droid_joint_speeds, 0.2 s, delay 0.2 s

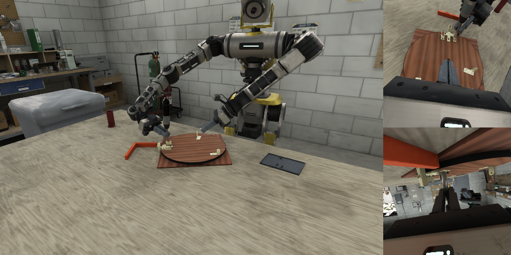R joints 57 38 -89 30 -14 83 -125, 512 -257 71, 9 94 -34, -100 8 -5, 11. L joints 93 11 -134 96 -10 -16 -68, 460 -88 103, 35 -70 -62, -90 -44 -1, 2. Torso joints 434. Base. Camera 1280 329 481, -80 -47 -37, -49 87 -4

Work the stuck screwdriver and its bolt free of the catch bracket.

[0.02, 0.02, -0.01, 0.04, -0.02, -0.01, 0.01, 0.77, 0.01, 0.00, 0.00, 0.02, 0.00, -0.01, 0.00, 1.00, 0.000, 0.000, 0.000, 0.00]
